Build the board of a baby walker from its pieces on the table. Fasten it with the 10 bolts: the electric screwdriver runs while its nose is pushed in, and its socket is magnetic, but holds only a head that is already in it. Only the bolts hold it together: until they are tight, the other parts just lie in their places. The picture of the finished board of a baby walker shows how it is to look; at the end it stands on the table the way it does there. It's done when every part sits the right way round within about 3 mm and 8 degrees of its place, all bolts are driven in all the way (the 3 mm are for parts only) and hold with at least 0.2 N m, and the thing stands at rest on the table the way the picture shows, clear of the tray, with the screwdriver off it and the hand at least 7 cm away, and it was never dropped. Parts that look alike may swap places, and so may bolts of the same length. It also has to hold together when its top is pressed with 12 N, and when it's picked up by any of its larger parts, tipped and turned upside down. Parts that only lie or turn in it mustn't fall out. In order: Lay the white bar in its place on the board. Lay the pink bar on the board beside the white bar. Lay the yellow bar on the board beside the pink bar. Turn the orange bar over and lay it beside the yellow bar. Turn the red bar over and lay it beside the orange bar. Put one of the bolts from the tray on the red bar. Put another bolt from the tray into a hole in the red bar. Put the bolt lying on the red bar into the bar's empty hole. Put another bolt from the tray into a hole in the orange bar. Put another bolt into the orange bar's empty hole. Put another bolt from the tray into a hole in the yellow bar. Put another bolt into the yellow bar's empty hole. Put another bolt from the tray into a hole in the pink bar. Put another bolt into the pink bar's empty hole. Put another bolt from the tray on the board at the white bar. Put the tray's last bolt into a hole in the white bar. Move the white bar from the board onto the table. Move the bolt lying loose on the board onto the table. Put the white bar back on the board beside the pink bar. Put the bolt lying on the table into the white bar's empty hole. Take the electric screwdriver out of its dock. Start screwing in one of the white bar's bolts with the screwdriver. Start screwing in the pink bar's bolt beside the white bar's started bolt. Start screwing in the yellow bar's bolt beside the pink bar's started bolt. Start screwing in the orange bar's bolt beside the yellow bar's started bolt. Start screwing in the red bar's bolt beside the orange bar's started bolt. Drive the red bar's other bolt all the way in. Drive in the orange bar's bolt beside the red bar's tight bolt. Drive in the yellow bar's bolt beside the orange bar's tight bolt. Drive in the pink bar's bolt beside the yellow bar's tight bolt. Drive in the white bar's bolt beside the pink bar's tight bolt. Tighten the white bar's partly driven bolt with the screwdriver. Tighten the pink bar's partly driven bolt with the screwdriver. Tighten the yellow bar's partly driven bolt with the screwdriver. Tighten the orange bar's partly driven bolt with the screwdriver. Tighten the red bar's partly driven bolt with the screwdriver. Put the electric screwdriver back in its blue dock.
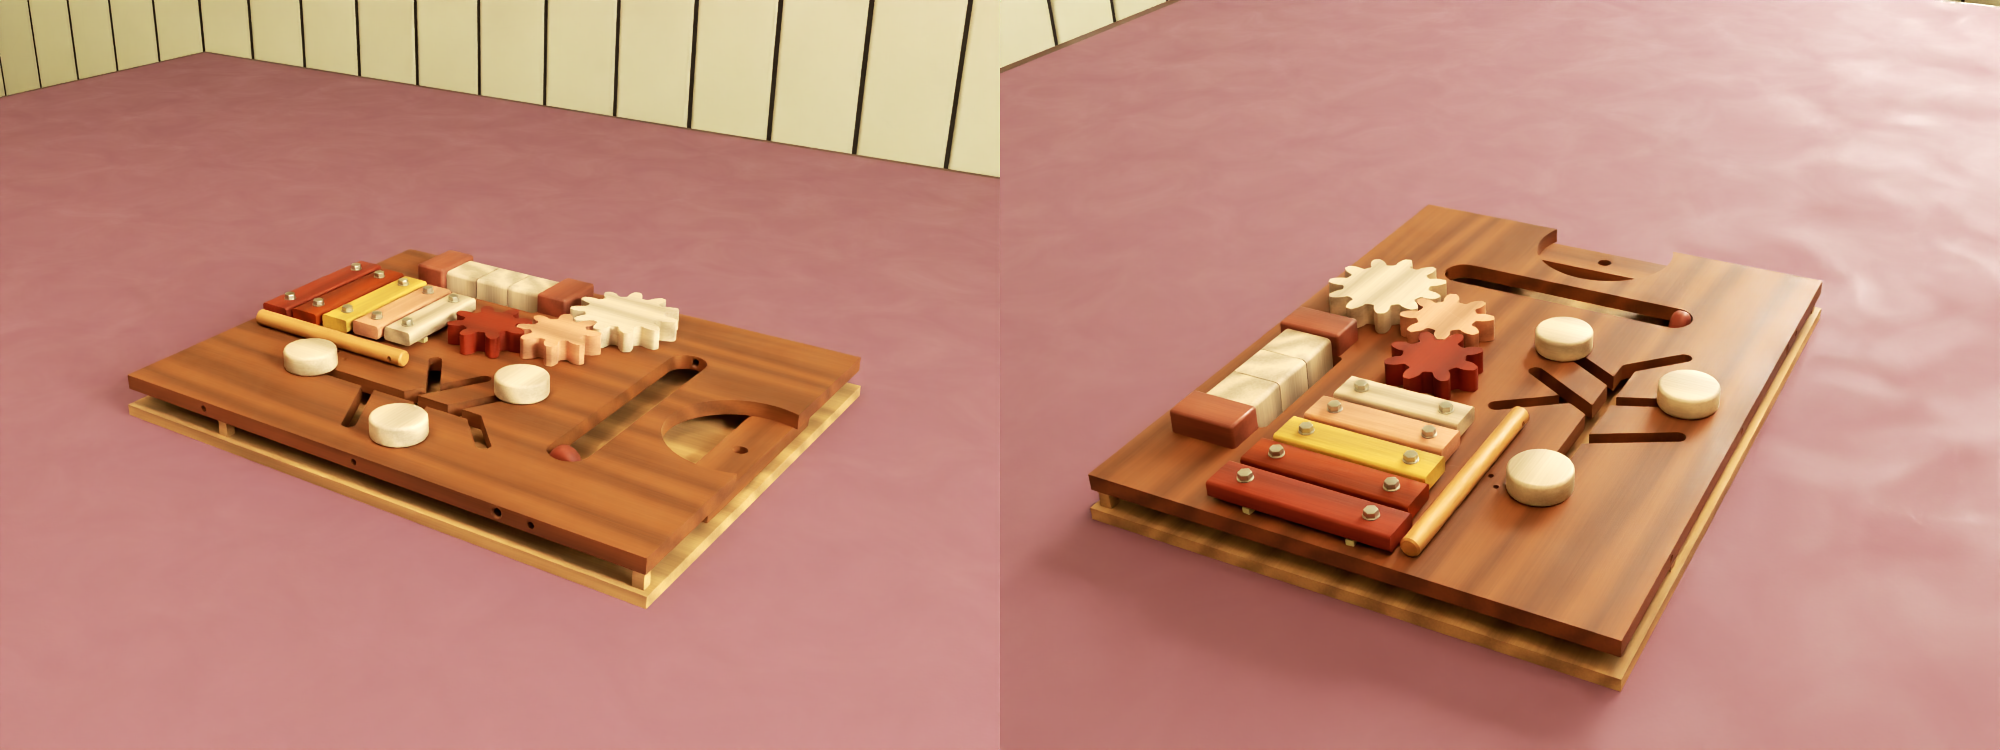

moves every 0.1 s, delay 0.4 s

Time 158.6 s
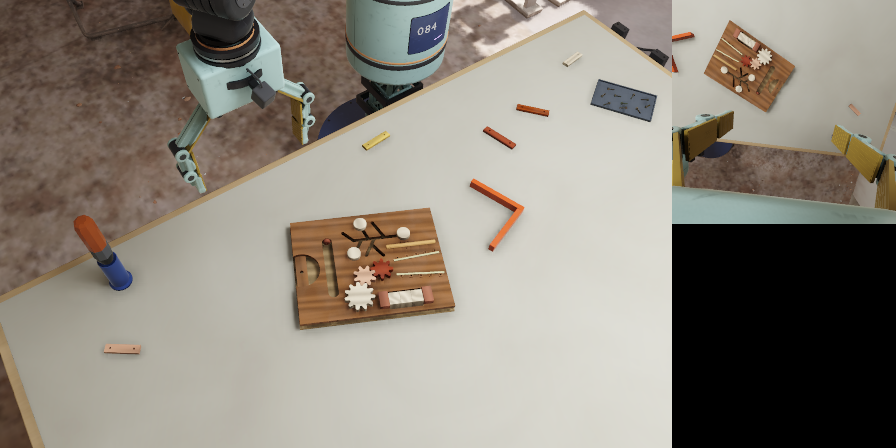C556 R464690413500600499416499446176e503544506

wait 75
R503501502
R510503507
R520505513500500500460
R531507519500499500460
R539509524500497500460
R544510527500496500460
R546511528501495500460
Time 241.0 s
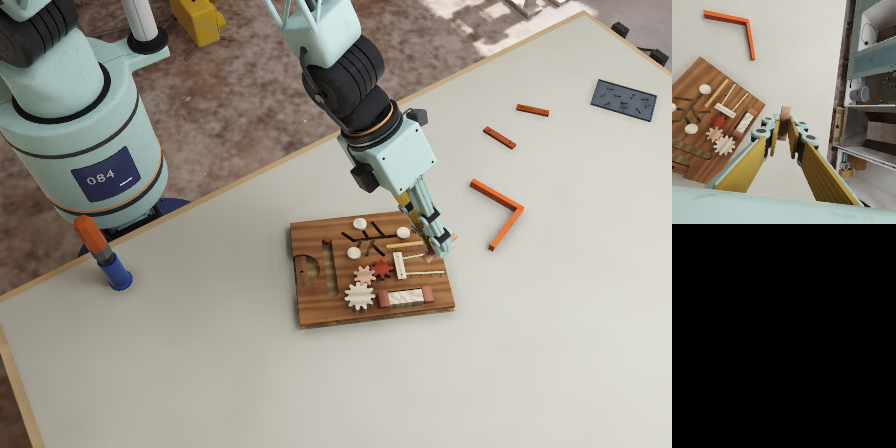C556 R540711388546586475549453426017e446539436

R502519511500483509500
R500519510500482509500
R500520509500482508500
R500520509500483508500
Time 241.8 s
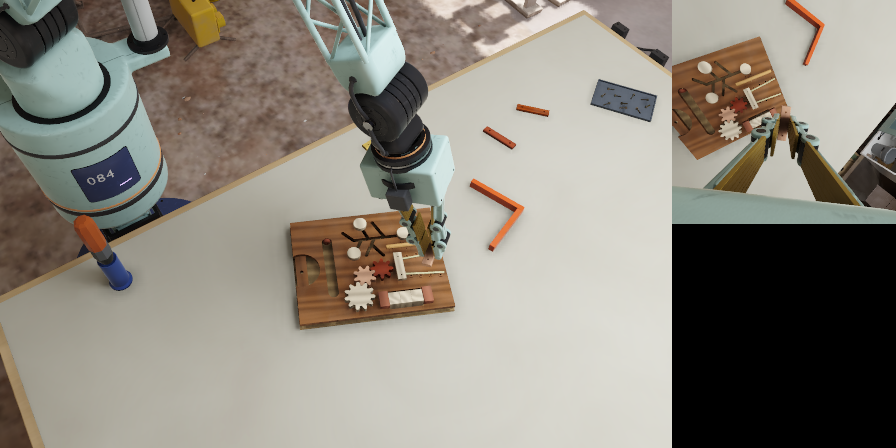C556 R541729397527596491590471466017e458550432

R499531515500484509500
R501535515500485508500
R501536513501489507500
R501533511501493505500
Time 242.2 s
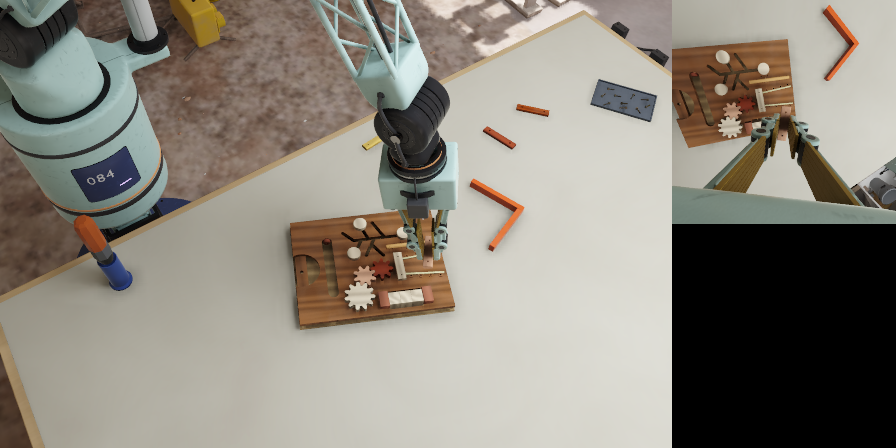C556 R541738401516599495598483489017e466557431

R500526507501497503500
R499520503
R499512501
hold
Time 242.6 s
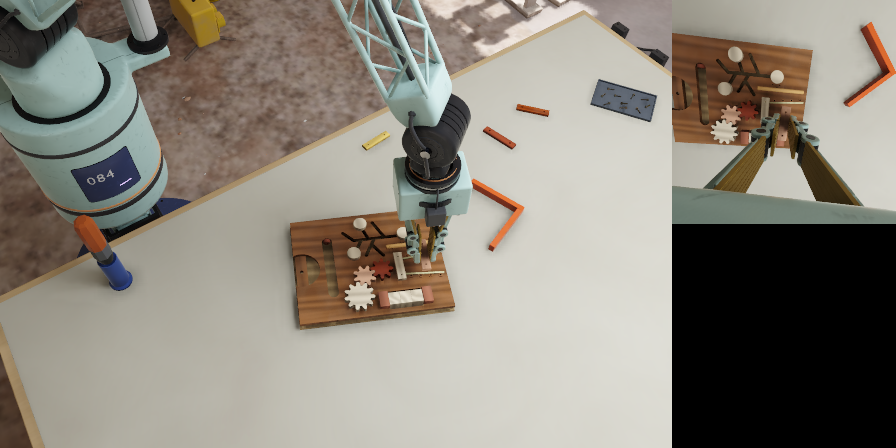C556 R541752407505600498599496510017e477569432

hold
hold
hold
hold
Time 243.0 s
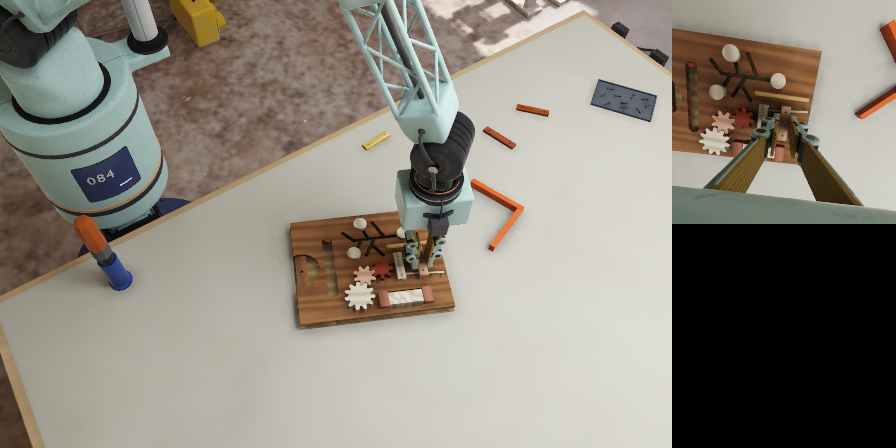C556 R541760409502600499599499513017e482576431

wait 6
R500501500
R499503500
R499504500
R499504500
R499503500
R499502500
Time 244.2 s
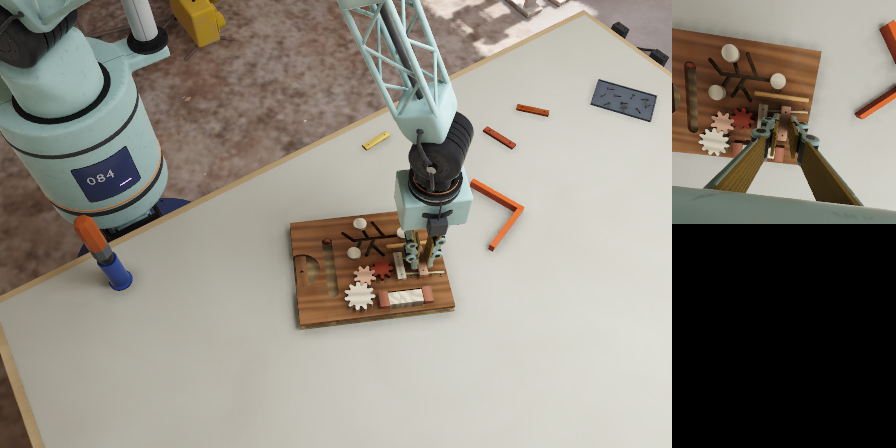C556 R541760409502600499599498513017e482576431

R499501500
R499501500500500501515
hold
hold
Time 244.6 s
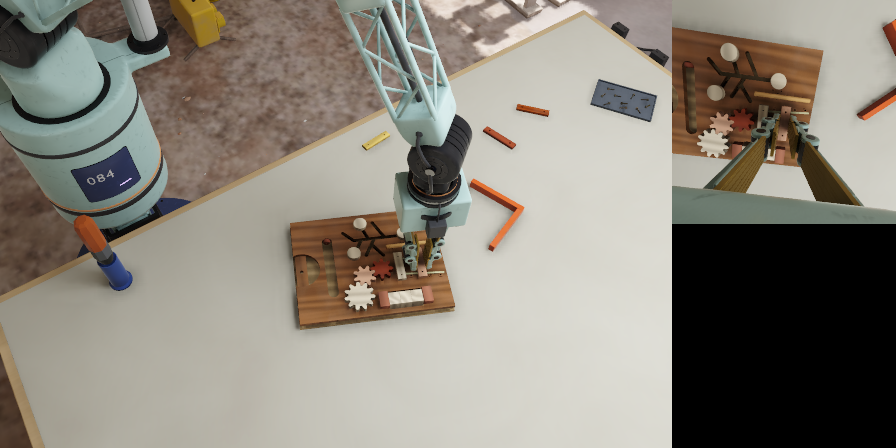C556 R541762409502600499599498513017e482577431

hold
hold
hold
hold
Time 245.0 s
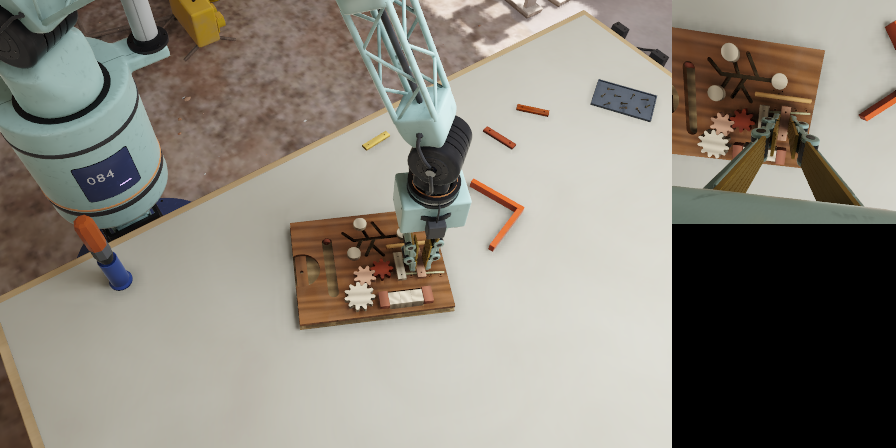C556 R540763409501600499599499513017e483577431

R500500501
hold
R502498501500500504500
R503496501499500510500
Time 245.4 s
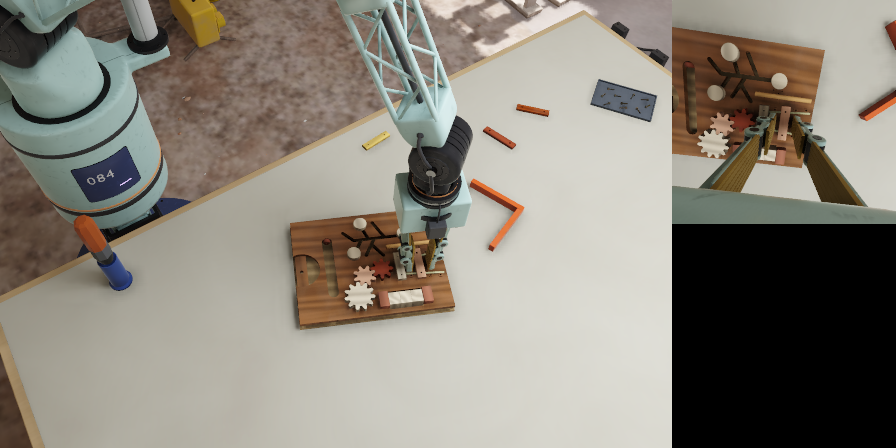C556 R540762409501600499599499513032e483577431

R504496501498500514500
R503496500498500515500
R501498499498500513500
R498499499498500510500
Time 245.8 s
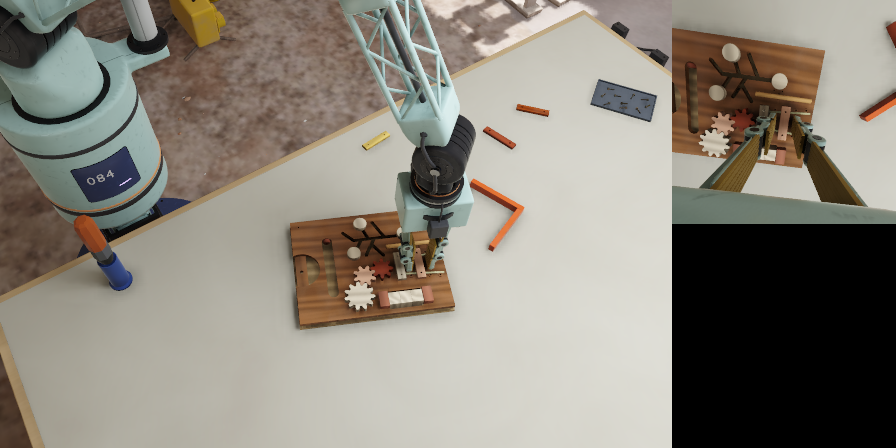C556 R540762409498600499599502513032e483577431

R494500500499500506500
R492500499499500503500
R490500498
R490500499
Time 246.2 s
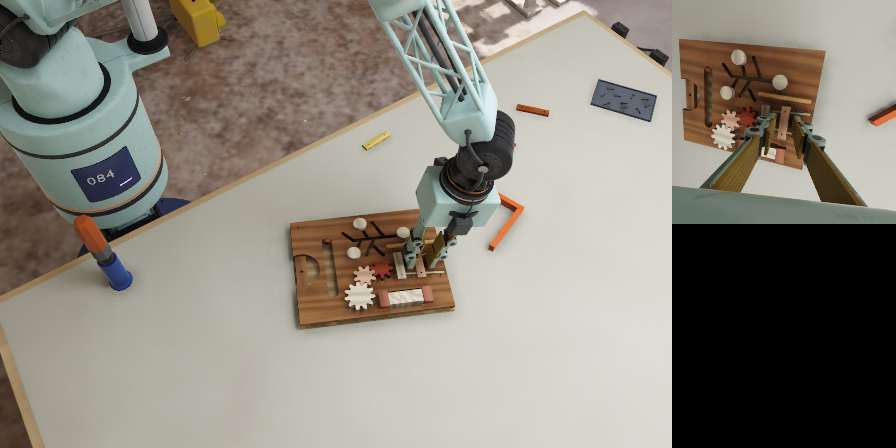C556 R541761410480598498597521513032e489585434

R491500499
R493500499
R495499499
R496500499
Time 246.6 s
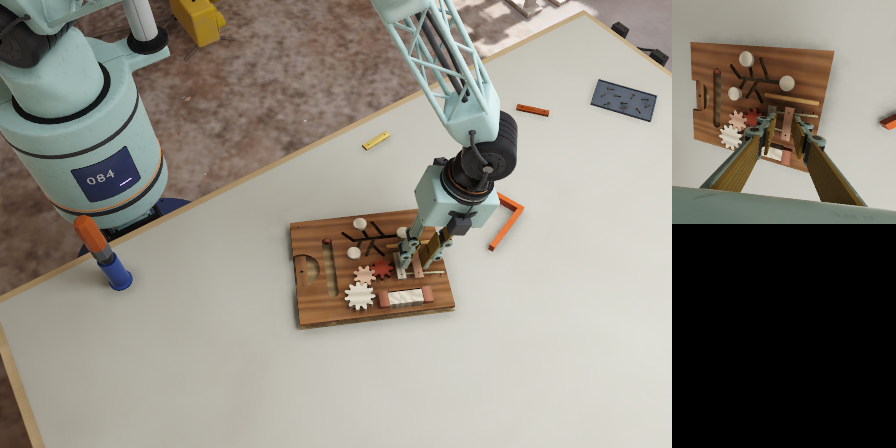C556 R538761409476597497596524513032e490586434

hold
hold
hold
hold
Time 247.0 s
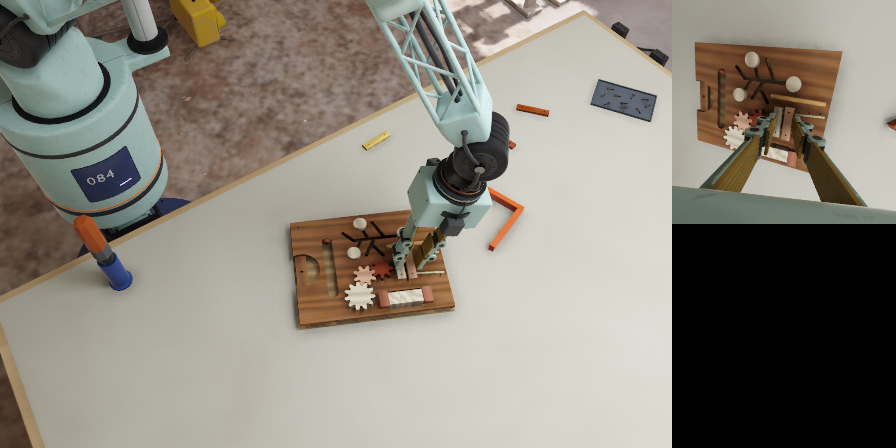C556 R535761409476597497596524513032e489585434

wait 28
R500499500
R502493500
R504486502
R501480513500502499500
R494478526499505497500
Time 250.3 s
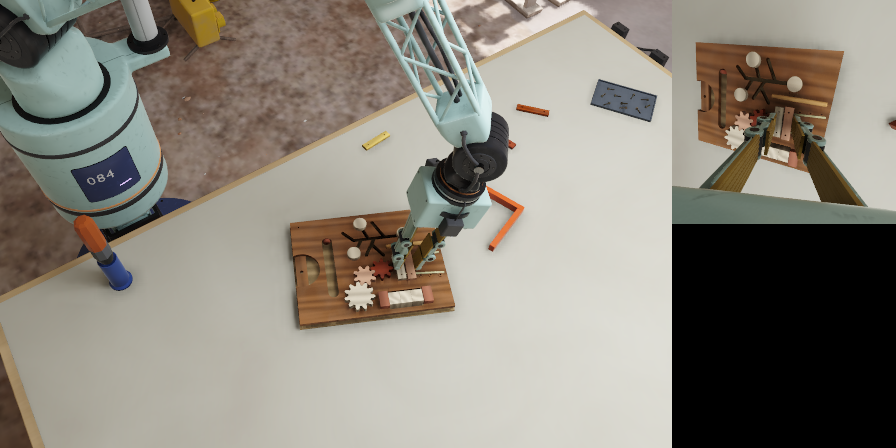C556 R535761409476597497596525513032e489585434

R486481539498508496500
R481488545498511494500
R478495548499512494500
R476496547500513494500
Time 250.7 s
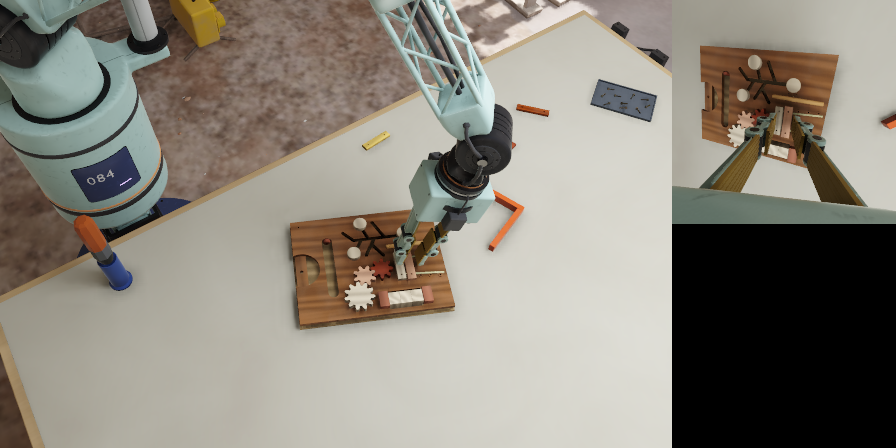C556 R536756411476597497596524512032e487581436

R476497547501513494500
R475498546501513494500
R474498546501512495500
R475499546502512495500
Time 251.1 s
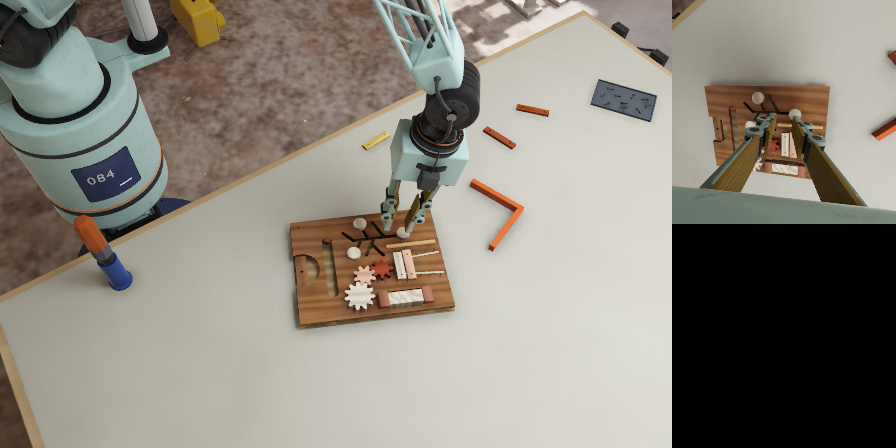C556 R529751428484599496599516498032e481568447

R476502544502512495500
R477505540502511495500
R481509534502509497500
R486511527502506498500
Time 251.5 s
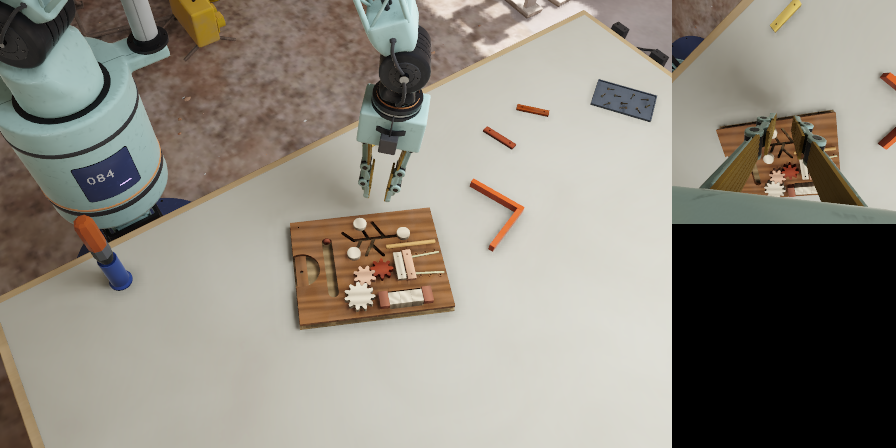C556 R519749447493600497598506480032e475559458

R493513518502503499500
R496513510
R499509504
R500504502
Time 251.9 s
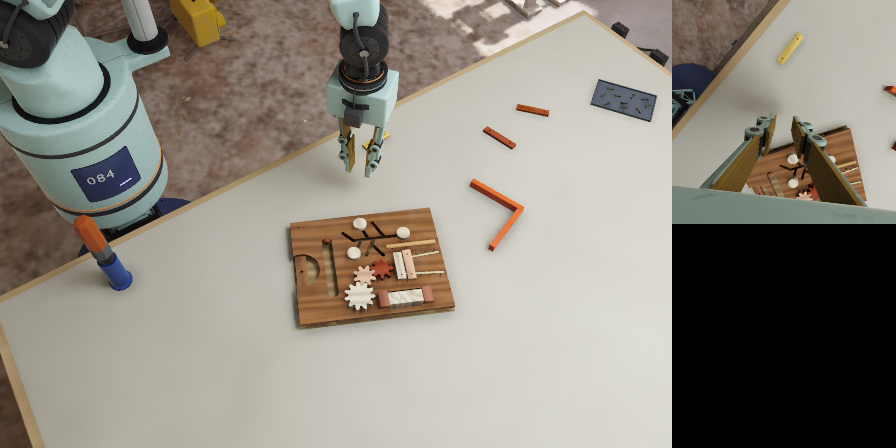C556 R510751464500600498594499465032e473555468

hold
hold
R500500500
hold
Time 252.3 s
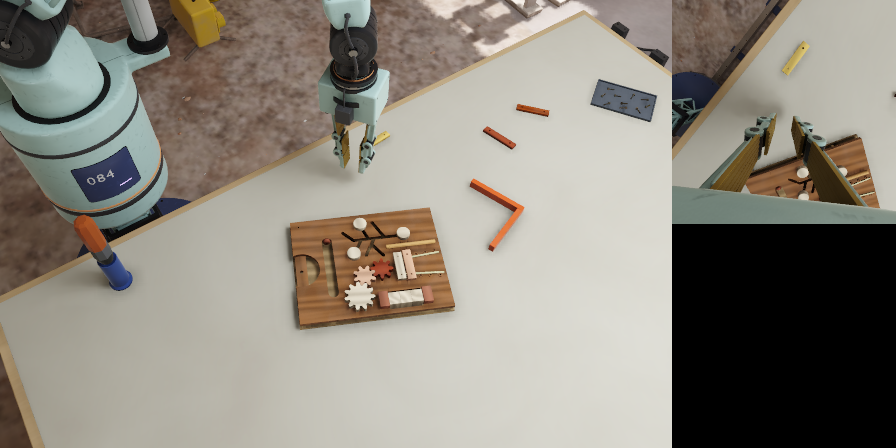C556 R507756469502600499593498462032e476557471

hold
hold
hold
hold
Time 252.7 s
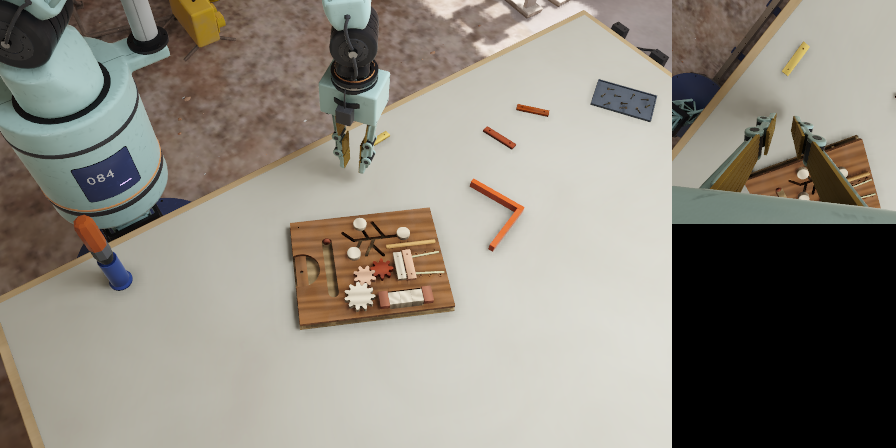C556 R507756470501600499593499462032e476557471

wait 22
R500497500
R501491502
R504489508500503500500
R510494519500508500500
R514502528500513501500
R516506533500516500500
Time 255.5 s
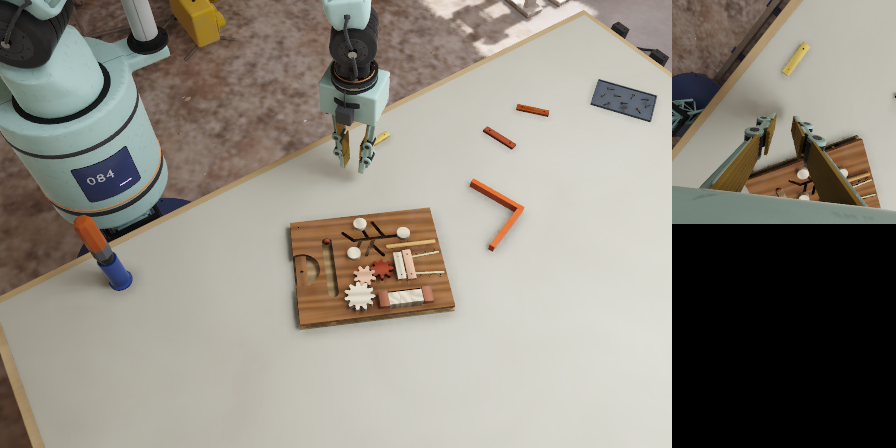C556 R507756470501600500593499463032e475557471

R516508534500518500500
R516509534501519500500
R515511532501518500500
R513512528501516499500
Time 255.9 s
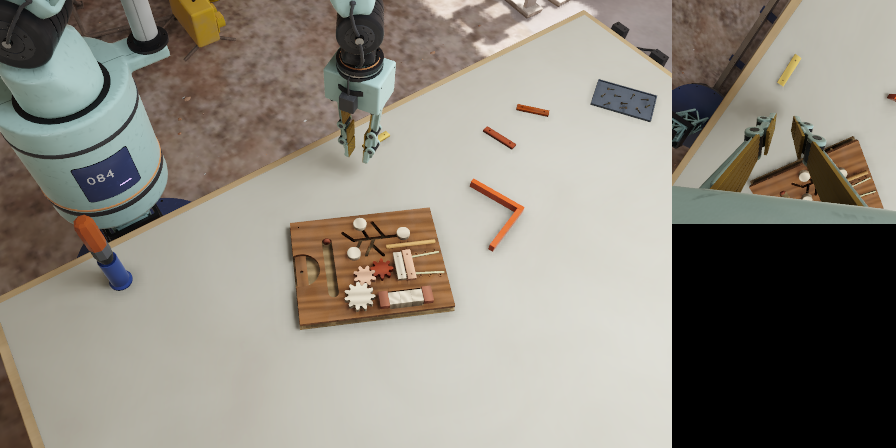C556 R510753475501600500590499456032e475556476

R510515524501514499500
R508517517501510499500
R505518511501506499500
R503515505
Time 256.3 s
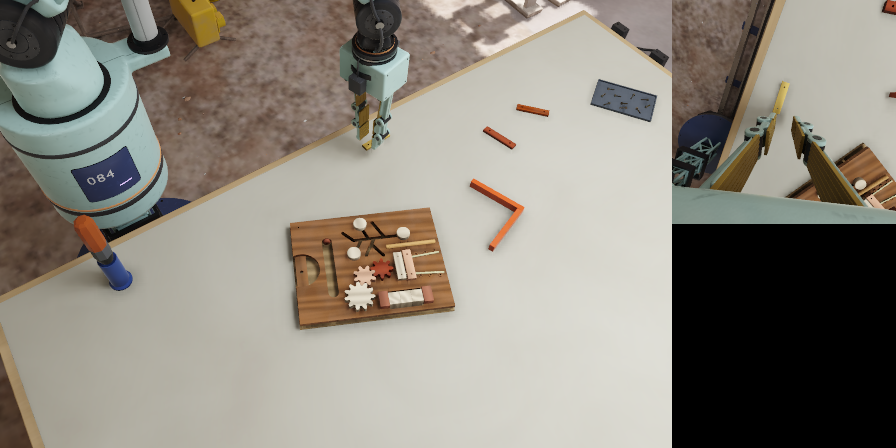C556 R518757490500600499573499432032e479561487

R501510502
R500505500501500499500
hold
hold
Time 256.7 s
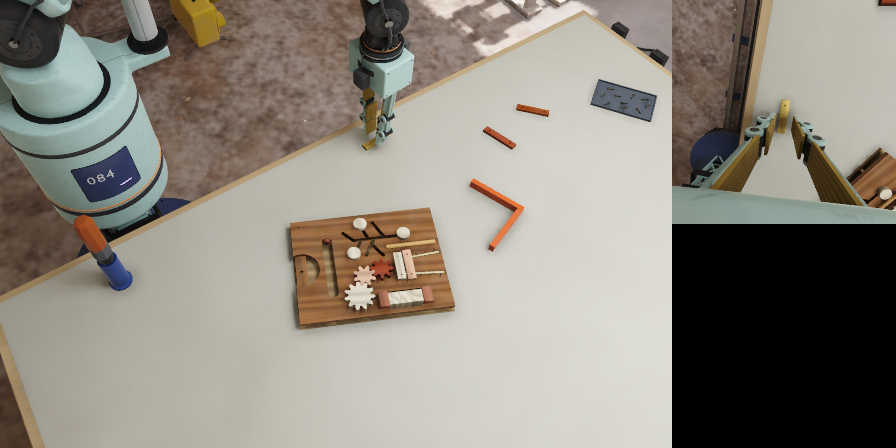C556 R521764498500600499562499421032e484567493

hold
hold
hold
hold
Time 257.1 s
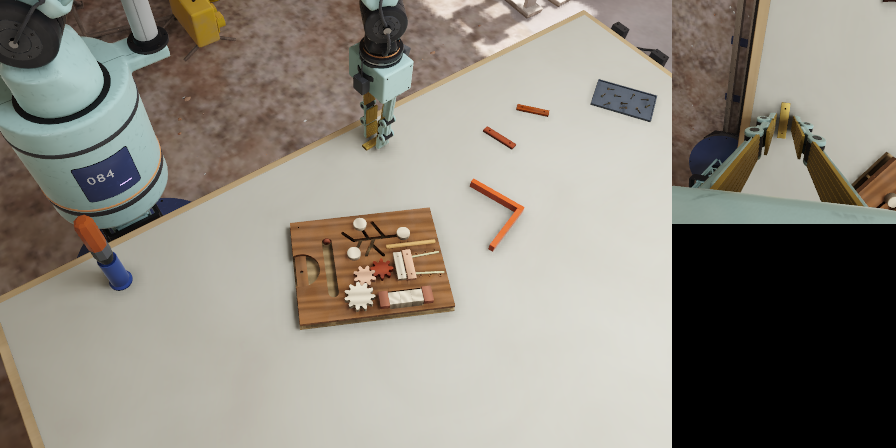C556 R521766498501600500561499421032e485569493

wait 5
R500500500500500500495
R500502501
R500504501
R500505501500500500506
R500505500
R501504500
R501503500
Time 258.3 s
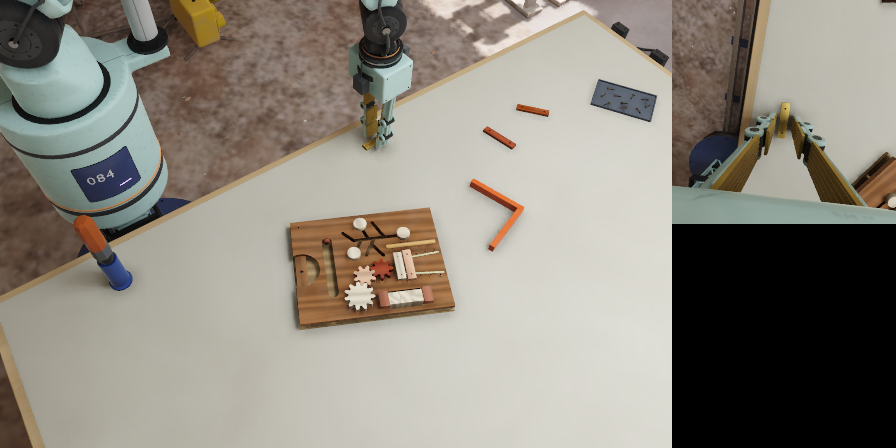C556 R521766498501600500561499421032e486569493

R500502500
hold
R500502500500500500473
hold
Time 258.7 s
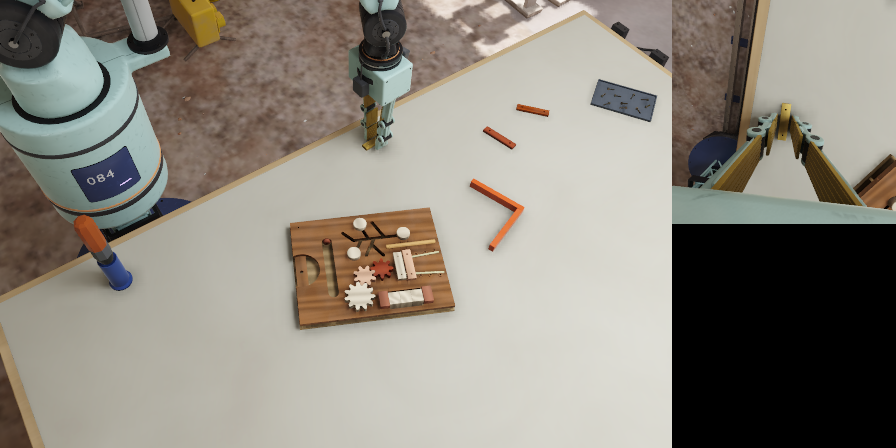C556 R521769498501600500561499421027e487571493

hold
hold
hold
hold
hold
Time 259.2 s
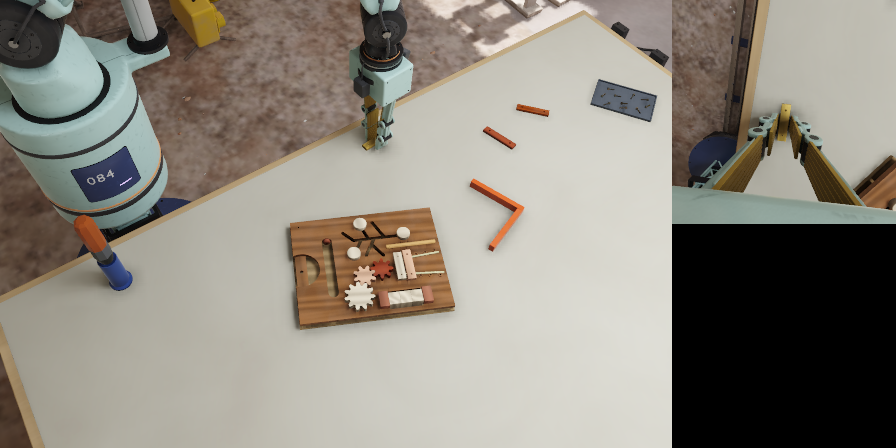C556 R522769498501600500561499421017e487571493

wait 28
R500501500
R500494499
R500485498
R501476487498499502500
R503474472495499505500
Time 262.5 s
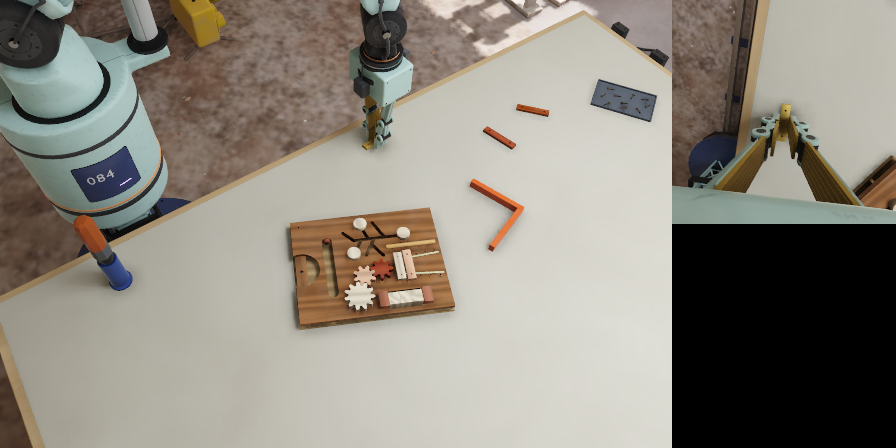C556 R522769498501600500561500421017e487571493

R505477458493499507500
R506480451491500507500
R506482448489500506500
R506484447487500506500
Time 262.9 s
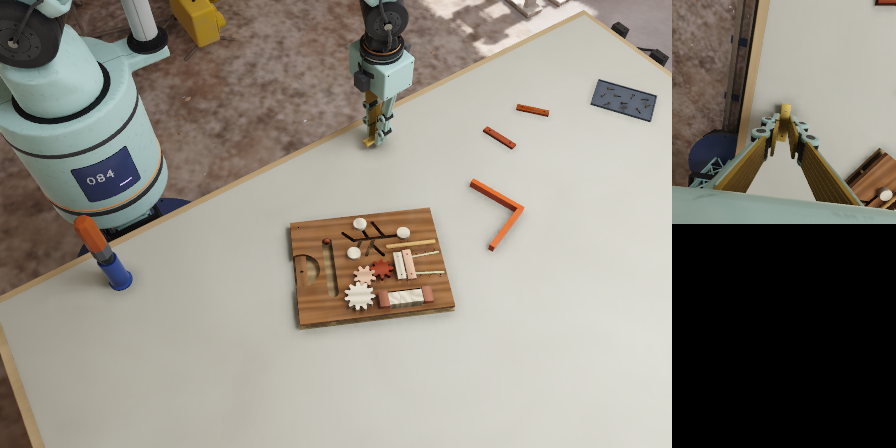C556 R522762495500600498562499422017e484567492

R507483447486500505500
R508483448486501504500
R508482449486501502500
R509481448485501502500
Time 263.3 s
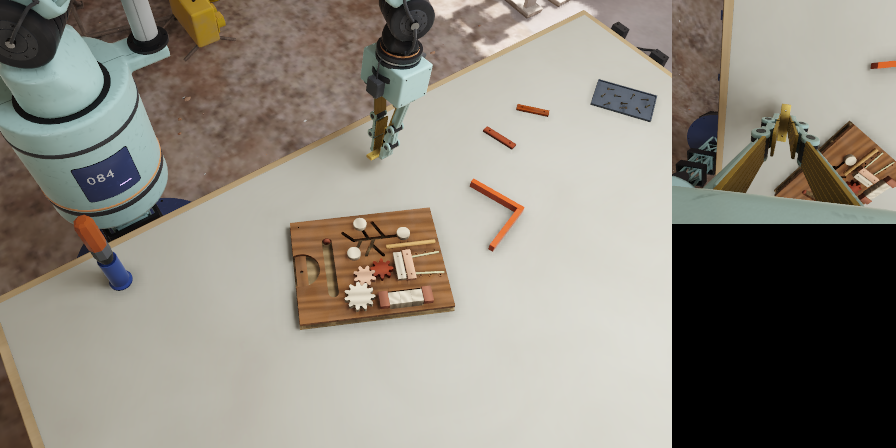C556 R524754476491599489563497422017e481563483

R509480449485500502500
R510479451485501501500
R510478452485501500500
R511477453485501500500
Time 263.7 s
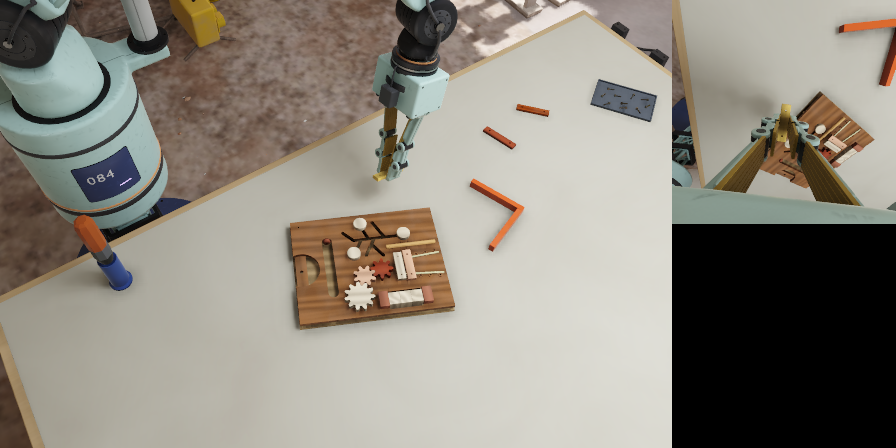C556 R527747455486596475562488422017e481563477

R510475453485501500500
R509474453485501499500
R508472454485501499500
R509471455485501499500
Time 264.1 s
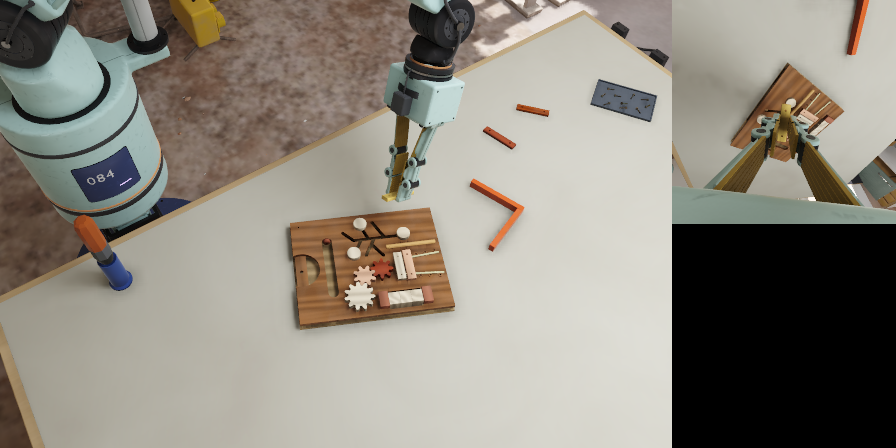C556 R531738435484590459561477424017e481563472

R511470456485502499500
R512470456485502498500
R511469457485501497500
R510467457484501497500
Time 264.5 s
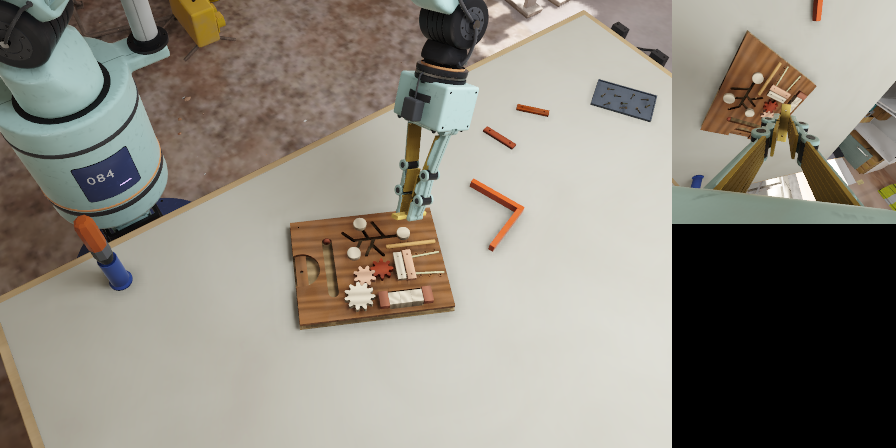C556 R534728417484582445559464428017e480562468

R510465458484501497500
R511465460485502497500
R510463461485502496500
R510462461484501496500
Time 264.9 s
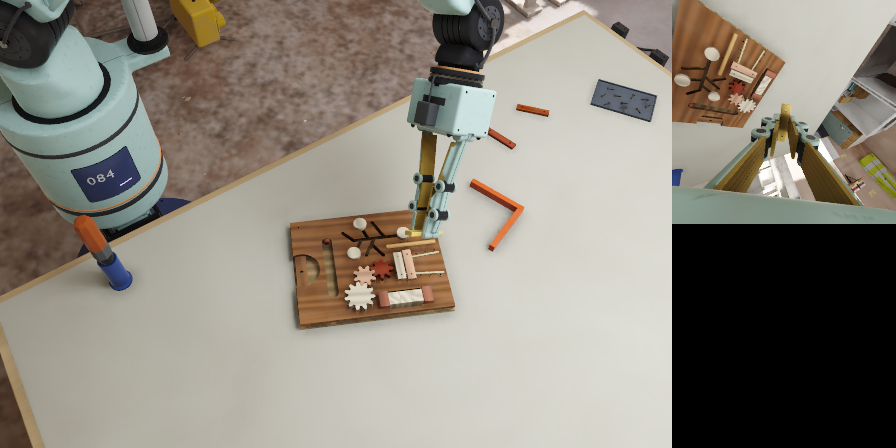C556 R539716399484572433556450433017e479562464

R509461461484501496500
R509462463484501496500
R508461465484501496500
R509460467484501495500
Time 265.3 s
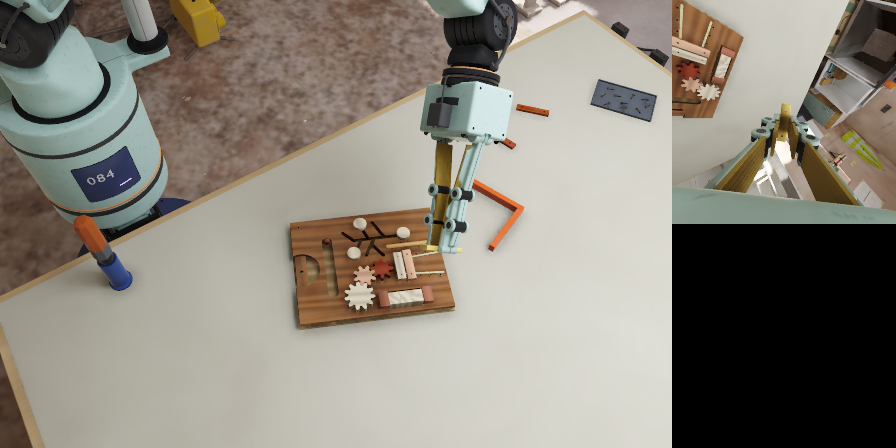C556 R542703385485562423552439440017e478561460

R509458467484501495500
R509456468484501495500
R508454470484501494500
R506453471484500494500
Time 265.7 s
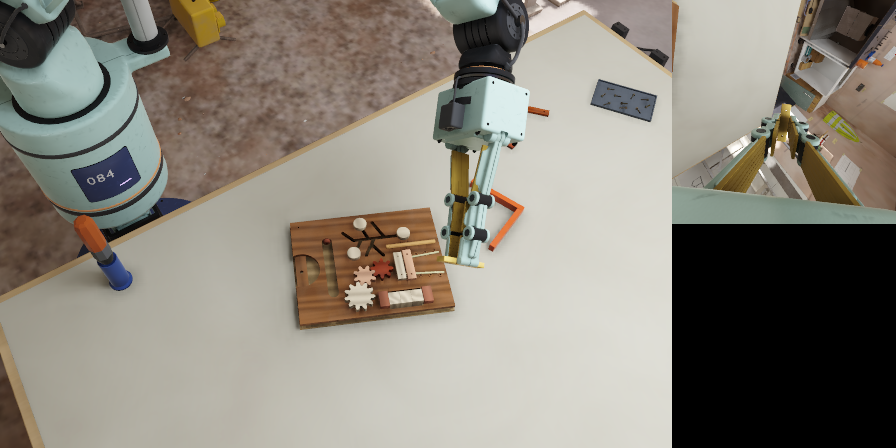C556 R546685368486546412546424453017e477561457

R505452472484500494500
R505452473484500494500
R505451475483500493500
R504450478483500493500
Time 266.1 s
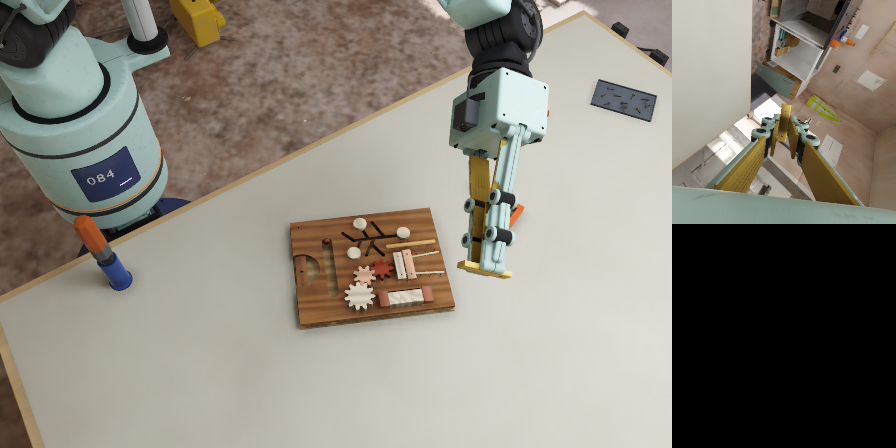C556 R549670356486532406539415466017e476561453

R503450479483500493500
R503448480483500493500
R503448481483500493500
R502449483483500493500
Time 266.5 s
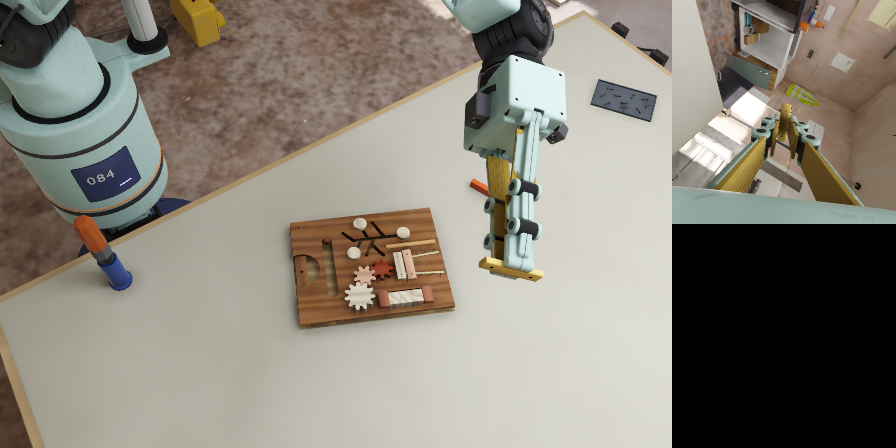C556 R551648344488512401530406485017e475560449

R500451485482499492500
R498452487482499492500
R497457491484499494500
R498463493487499495500
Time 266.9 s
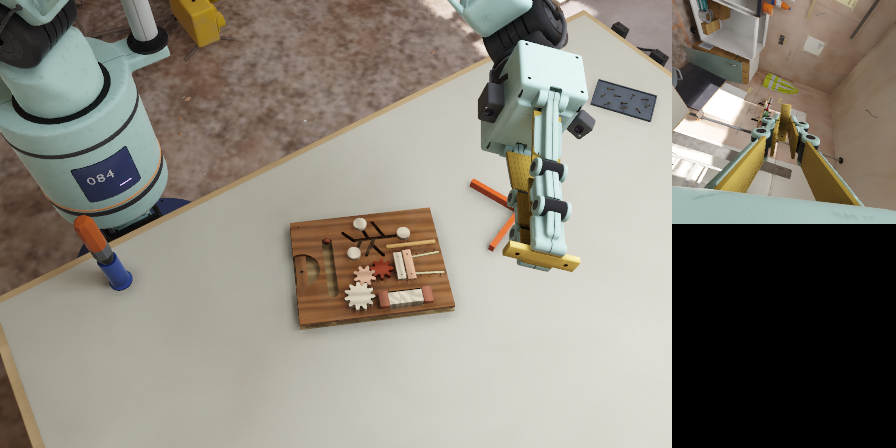C556 R553627336487493401520402504017e473560446

R499472496489499496500
R499480498491499497500
R499488500494500498500
R500495500
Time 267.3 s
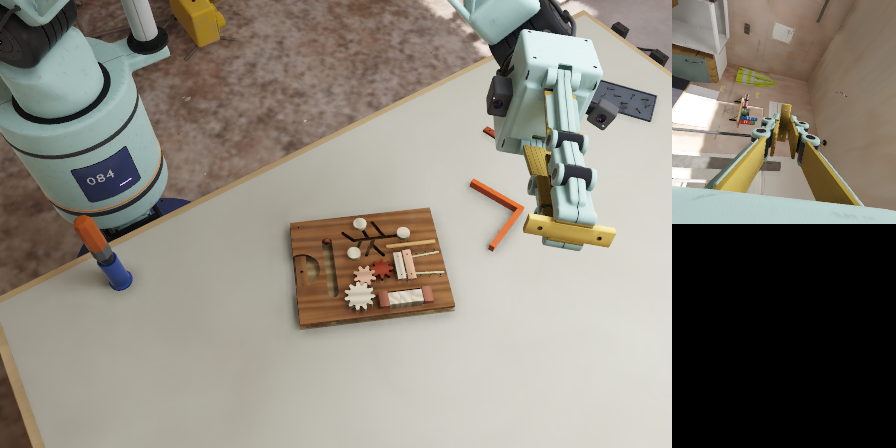C556 R552608331486475404510403524017e472560442

hold
hold
hold
hold
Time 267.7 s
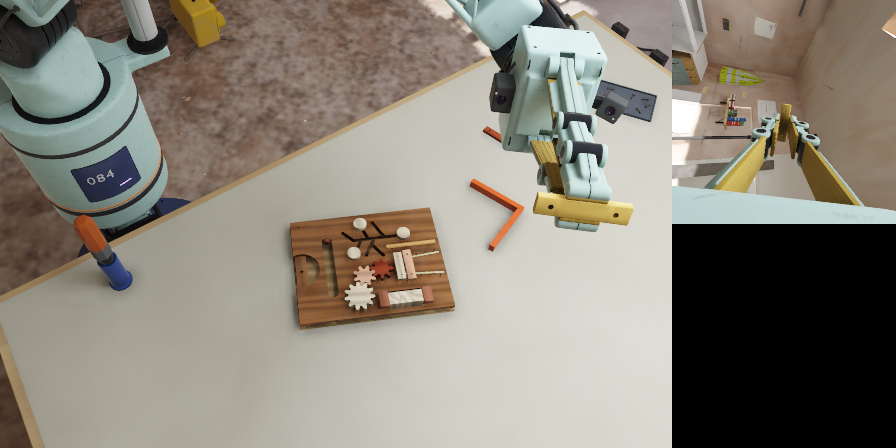C556 R551600330486467407505406533017e472560440

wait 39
R499507504
R499516509501500500500
R499528517503501502500
R499537522506502504500
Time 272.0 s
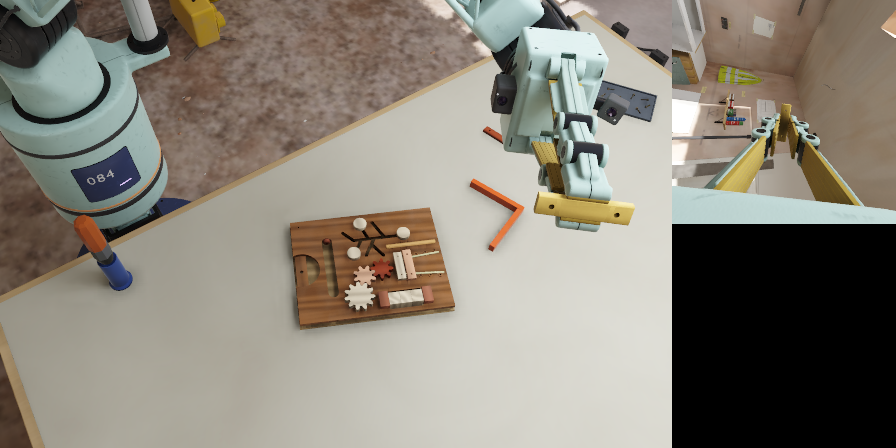C556 R552600330485466407506406533017e472560440

R499542525510503506500
R499542525513504508500
R499538524516505510500
R499534522518504511500
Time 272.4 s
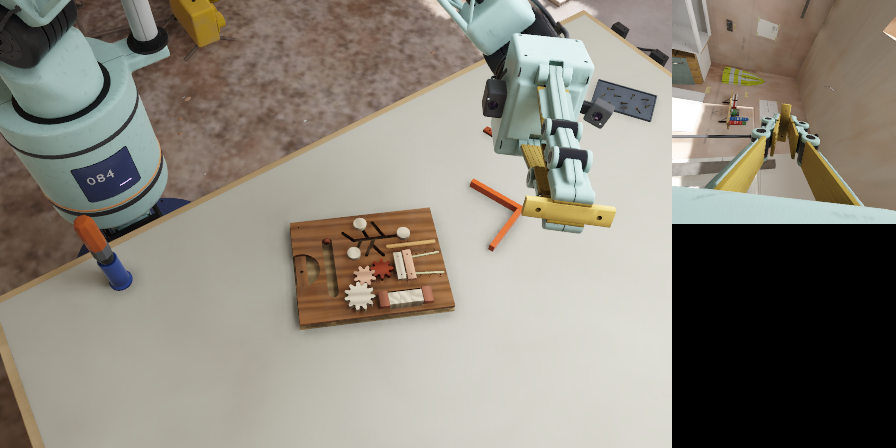C556 R551609335486468406507405531017e473561441

R499533521519503511500
R498533520519502510500
R499534520518501511500
R499533519518500511500
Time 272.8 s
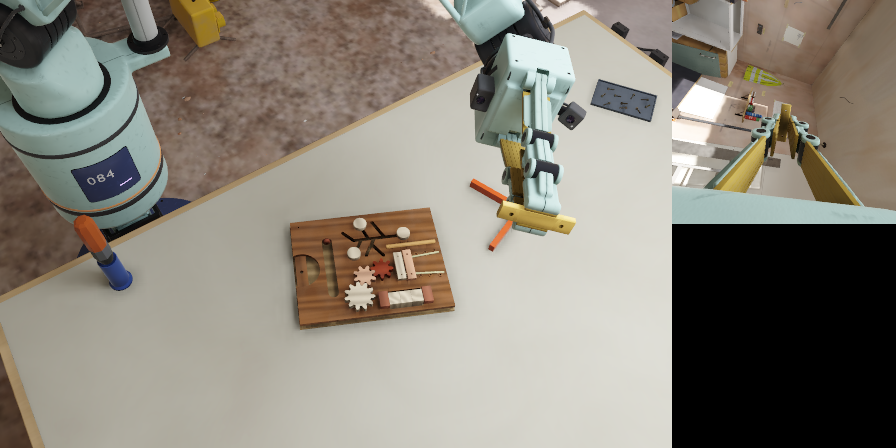C556 R551624344486480403519403518017e476562448

R499532519518499511500
R499531519518499510500
R499532519518498510500
R498533518518498511500
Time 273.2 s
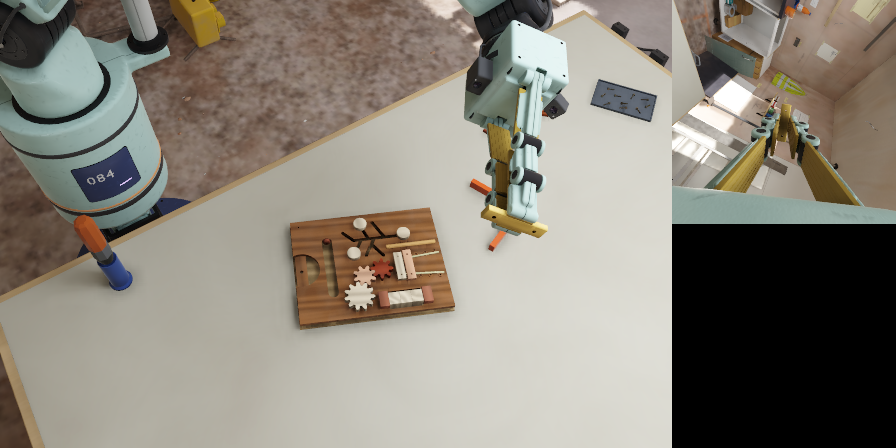C556 R550639354485503401537407492017e475559454

R498532518518497511500
R498532518518496510500
R498532518518495510500
R498532517518494510500
